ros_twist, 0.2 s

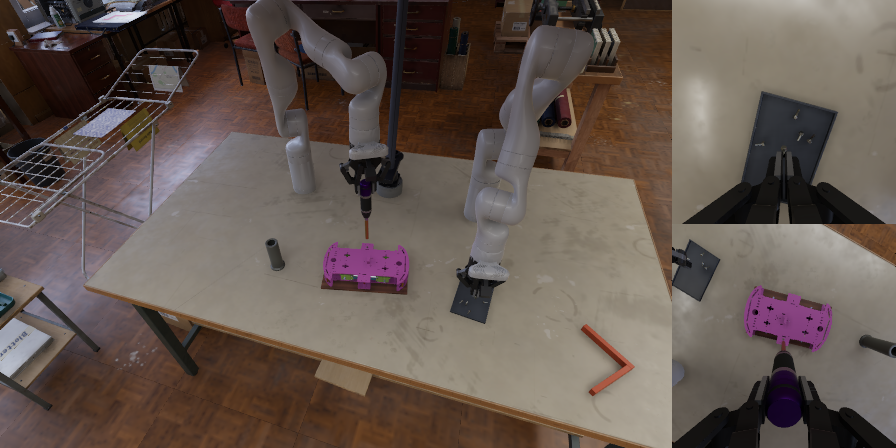R 355 13 1059, 0 -1 -100, 43 -91 1, 31. L 431 347 814, 0 1 -100, 13 -99 -1, 2. Camera 1136 250 1712, -66 -28 -69, -32 94 -8

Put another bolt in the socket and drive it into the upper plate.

right_twist: {linear: {x: 0.000, y: 0.000, z: 0.000}, angular: {x: 0.00, y: 0.00, z: 0.00}}
right_gripper: {position: 0.015}
left_twist: {linear: {x: 0.000, y: 0.000, z: 0.000}, angular: {x: 0.00, y: 0.00, z: 0.00}}
left_gripper: {position: 0.000}
